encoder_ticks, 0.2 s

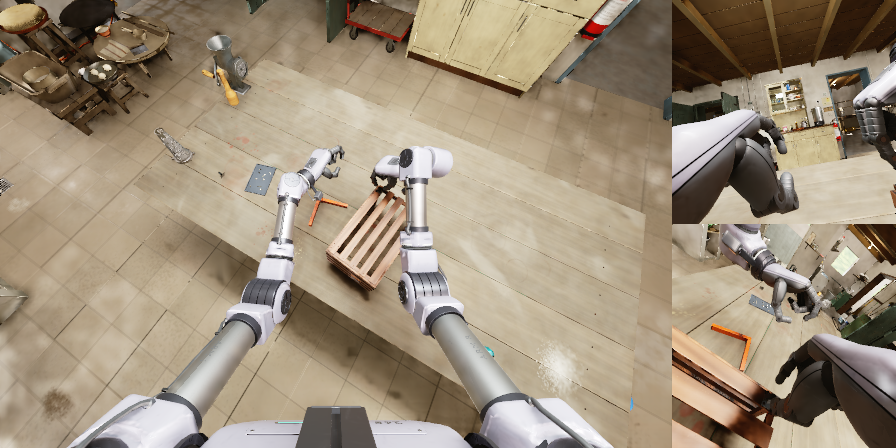R joints 34 -4 78 25 -86 -47, 620 -156 199, 0 0 -100, 62 79 0, 9, tips 15 30 124, 22 63 125, 5 44 74, -11 40 66, -27 38 60. L joints 31 -11 63 65 -37 -49, 699 -18 214, 39 -68 -62, -74 17 -65, 13, tips 16 -26 108, 23 -66 110, 5 -44 74, -11 -40 66, -27 -38 59. Torso joints 702. Base. Head 0 69. Camera 216 0 869, 36 0 -93, 0 -100 0
2433,2003,2932,2327,1065,1519,9,15,30,124,22,63,125,5,44,74,-11,40,66,-27,38,60,2397,1923,2766,2784,1630,1492,13,16,-26,108,23,-66,110,5,-44,74,-11,-40,66,-27,-38,59,702,0,0,2048,2048,2831

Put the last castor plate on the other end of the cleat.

2435,2003,2932,2328,1062,1520,9,15,30,124,22,63,125,5,44,74,-12,41,66,-27,38,60,2397,1923,2766,2783,1630,1493,14,16,-26,108,23,-67,109,5,-44,74,-11,-40,65,-27,-38,59,702,0,0,2048,2047,2831
